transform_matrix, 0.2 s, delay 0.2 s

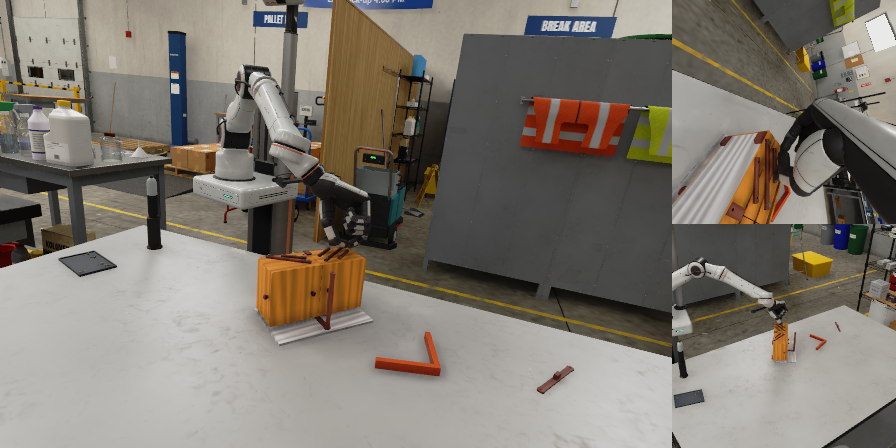R 342 739 161, 20 43 -88, -91 42 0, 0, tips 24 55 155, 26 77 157, 9 62 101, -14 57 90, -30 56 81. Base. Camera 1133 1188 503, -81 -51 -30, -55 83 10
matrix: -0.373 -0.906 0.202 0.342 -0.795 0.424 0.434 0.739 -0.478 0.001 -0.878 0.161; gripper: 0.000; thumb: 0.024 0.055 0.155; index: 0.026 0.077 0.157; middle: 0.009 0.062 0.101; ring: -0.014 0.057 0.090; little: -0.030 0.056 0.081
base: 0.000 0.000 0.000

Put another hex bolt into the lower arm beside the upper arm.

matrix: -0.372 -0.906 0.201 0.341 -0.796 0.423 0.432 0.739 -0.477 0.001 -0.879 0.160; thumb: 0.024 0.056 0.154; index: 0.026 0.075 0.156; middle: 0.009 0.062 0.102; ring: -0.014 0.057 0.089; little: -0.029 0.056 0.080
